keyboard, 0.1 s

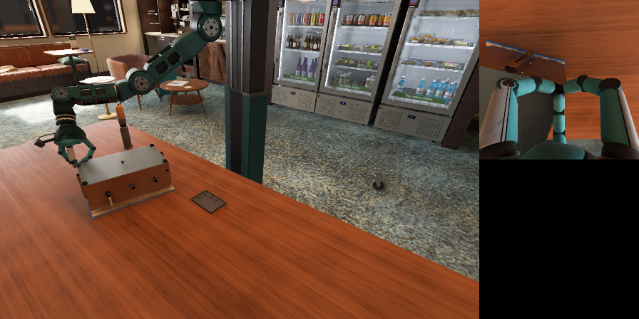R -594 500 825, 0 100 0, -33 0 95, 17, tips 0 -17 136, 15 8 136, -14 8 136. Base. Camera 616, 0 50 87, 100 -1 0

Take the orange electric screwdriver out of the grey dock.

> r7
